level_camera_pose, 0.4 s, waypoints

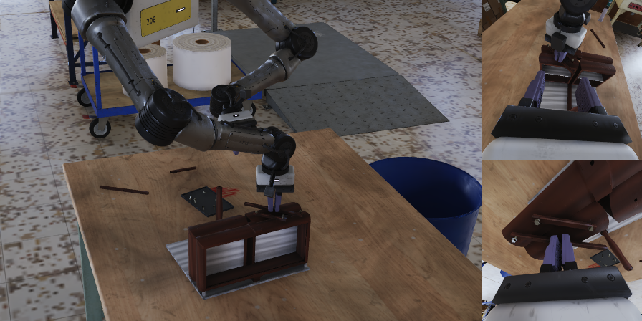R 108 995 1662, 1 100 1, -100 1 -1, 6. L 37 900 1812, 40 36 -84, -90 0 -43, 54. Base. Camera 1174, 1 46 89, 100 -2 0
R527749666501600501400501499006 L509725703540536416410500457054 B500500500

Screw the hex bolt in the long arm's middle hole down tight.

R527749665501600500442500582000 L509725703540536416409500458054
